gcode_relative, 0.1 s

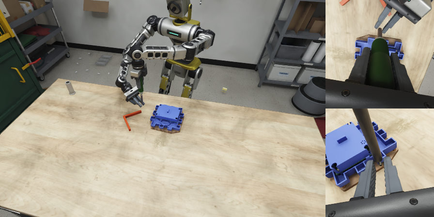R 569 55 112, 9 89 -44, 99 -10 0, 14. L 571 66 282, 0 0 -100, -97 -25 0, 30. Base. Camera 1228 693 983, -58 -41 -71, -58 82 0

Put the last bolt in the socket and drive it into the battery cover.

T1 G91 G1 X0.3 Y-0.5 Z-0.2 A0.0 B0.0 C0.0 S16.1
T2 G91 G1 X0.0 Y0.0 Z0.0 A0.0 B0.0 C0.0 S0.3
